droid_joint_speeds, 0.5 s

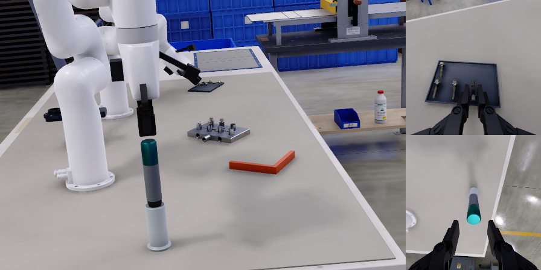R joints -20 -11 -41 119 -8 69 -62, 252 -718 265, 0 0 -100, 9 -100 0, 50. L joints -44 18 -23 138 75 58 -149, 349 633 45, 69 -28 -67, -38 -92 0, 13. Camera 347 -1870 588, 1 95 -30, 100 -3 -7

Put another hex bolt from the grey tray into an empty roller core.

[0.00, 0.00, 0.00, 0.00, 0.00, 0.00, 0.00, 0.44, 0.28, -0.78, 0.09, 0.42, -0.49, -0.44, 0.90, 0.99]
